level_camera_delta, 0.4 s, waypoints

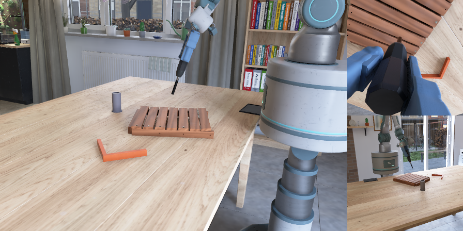R 47 136 1078, -32 94 -16, 16 -11 -98, 29. Base. Camera 405, 1 32 95, 100 -3 0

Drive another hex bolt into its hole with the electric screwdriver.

R548510485516489475471 B500500500
